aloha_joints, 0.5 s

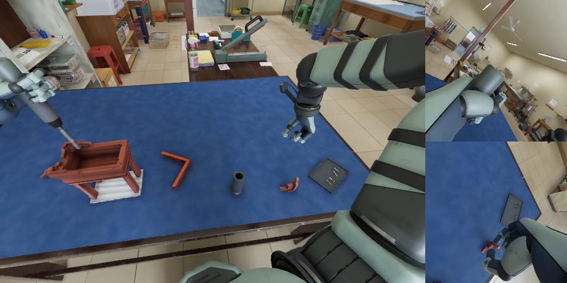R joints 162 31 -6 105 54 -46 45, 384 -412 939, 0 51 -86, -25 -83 -50, 6, tips 14 26 91, 15 53 92, 5 37 62, -8 34 55. L joints 141 55 32 99 -38 -27 32, 517 137 1195, -24 -97 9, -97 23 -5, 0, tips 30 -55 86, 16 -30 59, 5 -30 58, -8 -26 53. Torso joints 628. Base. Head -23 48. Camera 127 -30 1360, 62 -26 -74, -38 -92 0
[2.462, 0.965, 0.558, 1.726, -0.656, -0.475, 0.550, 0.00, 0.030, -0.055, 0.086, 0.016, -0.030, 0.059, 0.005, -0.030, 0.058, -0.008, -0.026, 0.053, 2.834, 0.536, -0.102, 1.829, 0.941, -0.805, 0.790, 0.07, 0.014, 0.026, 0.091, 0.015, 0.053, 0.092, 0.005, 0.037, 0.062, -0.008, 0.034, 0.055, 0.628, 0.000, 0.000, 0.000, -0.394, 0.837]

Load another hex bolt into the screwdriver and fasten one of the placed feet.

[2.466, 0.964, 0.557, 1.725, -0.652, -0.477, 0.549, 0.00, 0.028, -0.059, 0.083, 0.018, -0.037, 0.045, 0.005, -0.039, 0.046, -0.009, -0.038, 0.045, 2.804, 0.568, -0.274, 1.865, 0.981, -0.494, 0.911, 0.07, 0.015, 0.027, 0.091, 0.015, 0.053, 0.092, 0.005, 0.037, 0.062, -0.008, 0.034, 0.055, 0.628, 0.000, 0.000, 0.000, -0.392, 0.837]
